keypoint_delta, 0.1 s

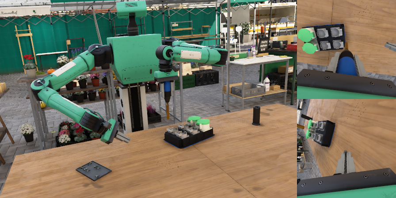R -145 514 1134, 77 60 18, -31 62 -72, 3. L 70 319 1218, 0 100 0, -95 0 -32, 36. Base. Camera 600, -2 27 96, 100 7 0

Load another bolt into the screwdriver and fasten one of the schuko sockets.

R515508510514473504525463505 L450490485533500511465500487 B500500500
